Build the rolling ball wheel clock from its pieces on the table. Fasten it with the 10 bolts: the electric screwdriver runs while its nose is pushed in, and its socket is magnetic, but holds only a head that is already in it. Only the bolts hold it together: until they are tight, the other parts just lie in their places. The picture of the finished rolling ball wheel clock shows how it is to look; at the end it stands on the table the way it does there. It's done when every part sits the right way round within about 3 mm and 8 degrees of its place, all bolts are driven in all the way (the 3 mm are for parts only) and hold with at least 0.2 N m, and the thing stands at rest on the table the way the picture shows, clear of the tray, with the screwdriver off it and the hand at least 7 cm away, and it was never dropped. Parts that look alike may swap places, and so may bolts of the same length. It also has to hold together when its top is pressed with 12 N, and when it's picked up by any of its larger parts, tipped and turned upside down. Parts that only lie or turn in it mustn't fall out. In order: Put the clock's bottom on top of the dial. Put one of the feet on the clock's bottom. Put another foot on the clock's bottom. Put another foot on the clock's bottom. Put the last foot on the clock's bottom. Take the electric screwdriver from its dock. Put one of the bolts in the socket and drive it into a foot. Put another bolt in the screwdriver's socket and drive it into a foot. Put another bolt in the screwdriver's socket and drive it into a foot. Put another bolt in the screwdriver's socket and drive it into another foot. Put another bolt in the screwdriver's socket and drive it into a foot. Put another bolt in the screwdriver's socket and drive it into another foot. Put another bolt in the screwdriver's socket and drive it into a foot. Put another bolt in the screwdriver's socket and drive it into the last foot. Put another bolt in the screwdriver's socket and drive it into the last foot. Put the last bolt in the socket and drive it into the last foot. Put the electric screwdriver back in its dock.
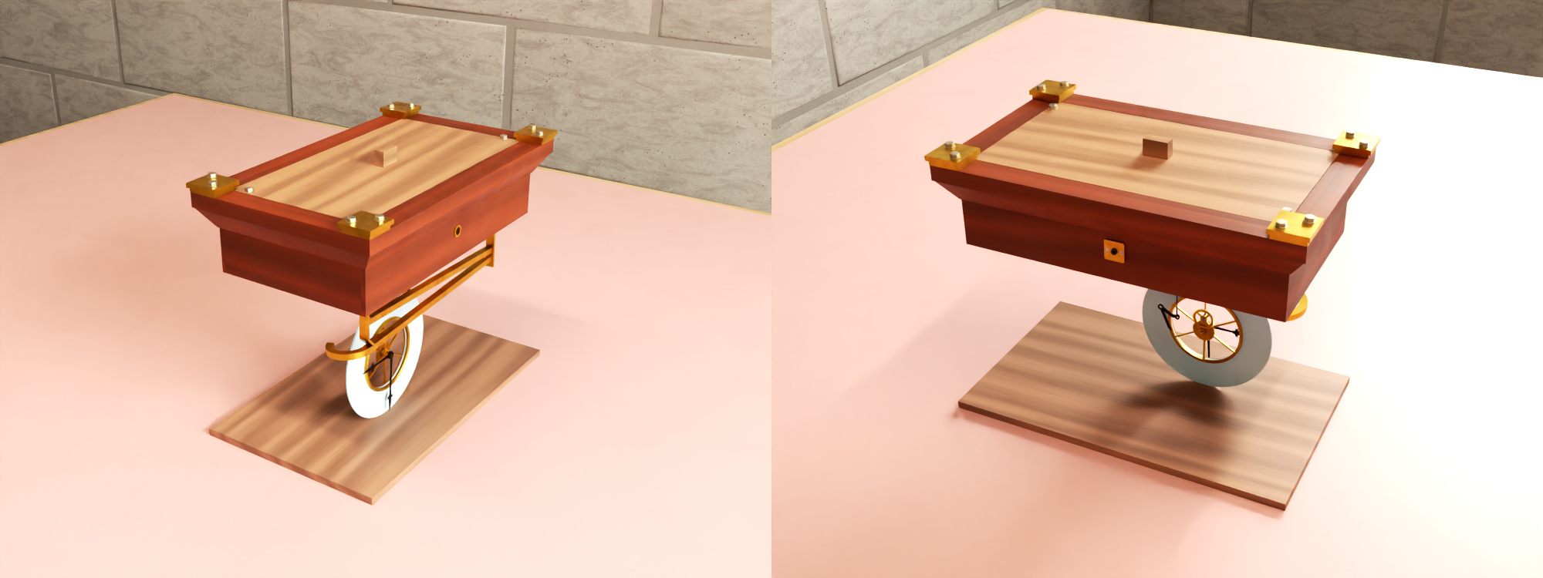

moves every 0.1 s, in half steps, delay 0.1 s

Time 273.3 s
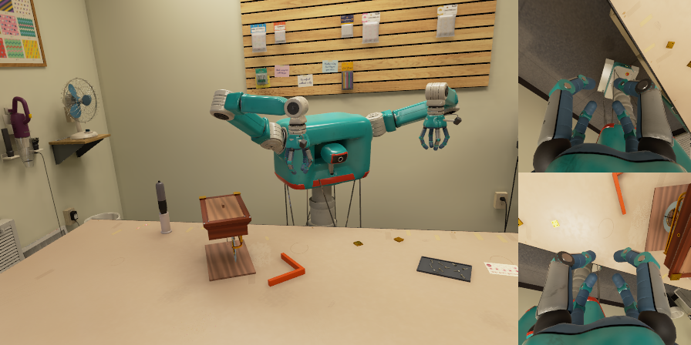C516 R529586556499600500422500563038t500474624i526500623m500526623r475500623e466530592 L669586609500600500484500401039t500526623i526500623m500474623r474500623e708551667

hold
R505500502
R514504504
R526514505 L501498503
R542526503500498500500
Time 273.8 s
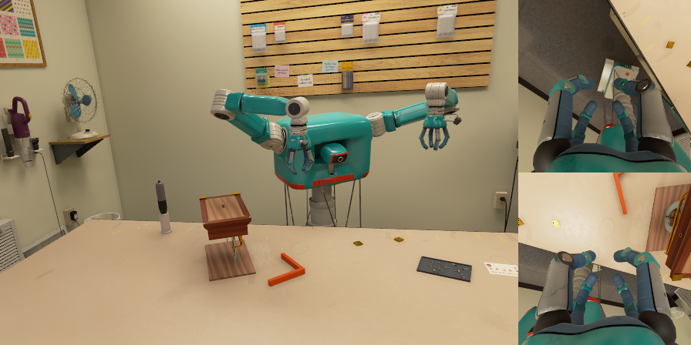C516 R531587557500600500422500563038t500474624i526500623m500526623r475500623e468529590 L669586609500600500484500401039t500526623i526500623m500474623r474500623e708551668

R557536505
R568542508500498500500 L499496502
R577546510500496500500
R579548509e574500467
R581548510499498497500
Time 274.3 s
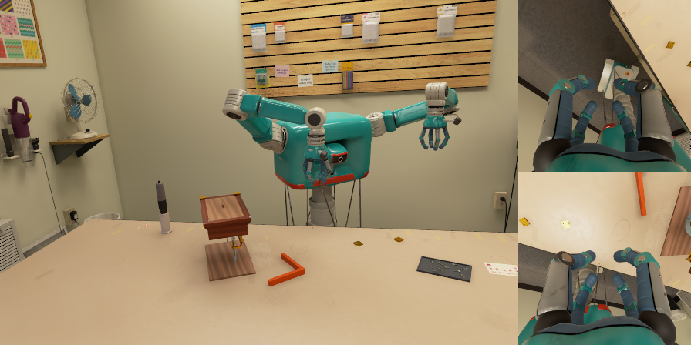C516 R549599558499600500421499561038t500474624i526500623m500526623r475500623e485529581 L669586609501600500484500401039t500526623i526500623m500474623r474500623e708551668

R584546513499498497500
R581544514500496500500
R580546511
R579550509498498499500
R577552510499498497500e581526485
